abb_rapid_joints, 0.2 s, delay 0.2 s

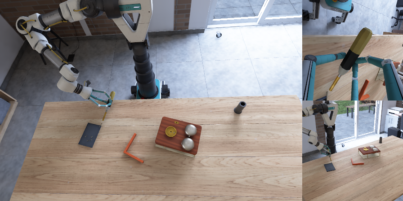R joints 30 83 -65 128 99 -38 -39, 351 -208 812, 6 66 -74, 41 66 62, 18, tips 0 -25 198, 3 10 195, -4 10 195. Torso joints 394. Base. Camera 908 167 1808, -49 -9 -86, -2 100 -9
MoveAbsJ [30.4,82.6,-65.3,128.3,99.4,-37.8,-39.2], vmax, fine, tool0;
g_MoveTo 17.8;
Set_thumb [0.0,-24.6,198.3];
Set_index [3.5,10.0,195.0];
Set_middle [-3.9,10.0,195.1];
Set_torso [393.6];
Set_base [0.0,0.0,0.0];

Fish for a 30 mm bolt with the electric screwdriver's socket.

MoveAbsJ [30.5,81.5,-65.2,126.7,99.3,-38.4,-39.8], vmax, fine, tool0;
g_MoveTo 20.1;
Set_thumb [0.0,8.6,186.3];
Set_index [-17.5,-11.9,181.9];
Set_middle [17.2,-9.9,182.9];
Set_base [-0.1,0.0,0.0];
